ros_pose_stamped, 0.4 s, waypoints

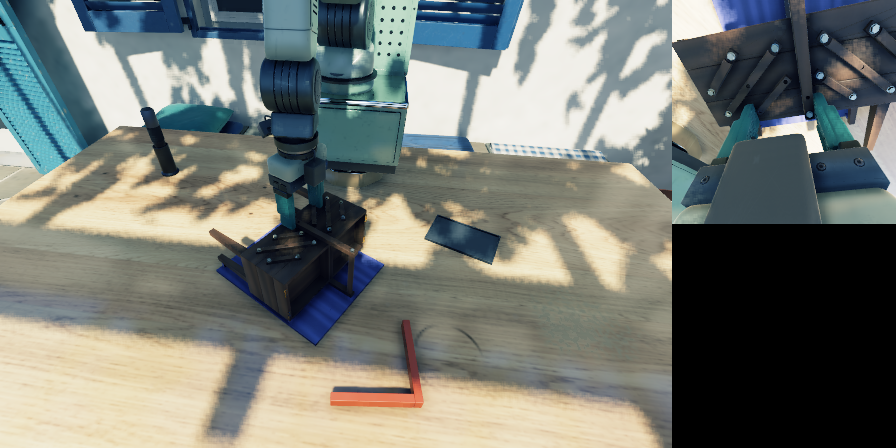R 368 -60 130, 0 1 -100, 88 -48 0, 67. Camera 816 61 502, -74 -9 -66, -14 99 1
pose: {position: {x: 0.3678, y: -0.0597, z: 0.1302}, orientation: {x: -0.860, y: -0.511, z: -0.001, w: 0.002}}
gripper: {position: 0.0668}

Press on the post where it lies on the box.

pose: {position: {x: 0.3679, y: -0.0597, z: 0.1301}, orientation: {x: -0.862, y: -0.506, z: -0.002, w: 0.001}}
gripper: {position: 0.0571}
